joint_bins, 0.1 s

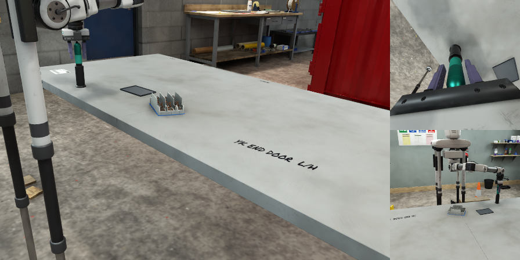R joints -7 99 -98 100 -83 81 30, 529 429 906, 0 0 -100, 97 -26 0, 46. Torso joints 656. Base. Camera -194 -1081 1210, 65 65 -38, 72 -70 4

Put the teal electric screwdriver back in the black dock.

129 130 130 129 130 130 128 107 128 128 128 128
